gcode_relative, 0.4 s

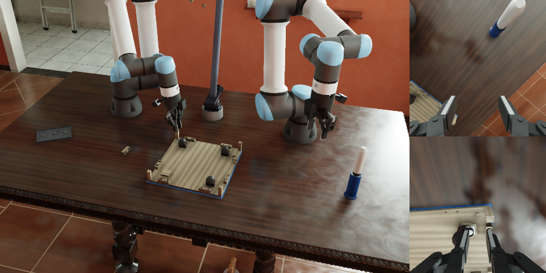R 267 -93 96, 2 16 -99, -99 13 0, 26. L 469 469 296, -1 0 -100, 77 64 -1, 63. Camera 1724 401 1075, -80 -20 -56, -25 97 1

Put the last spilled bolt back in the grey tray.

T1 G91 G1 X3.1 Y-0.1 Z-1.2 A-3.8 B0.7 C-13.7 S12.4
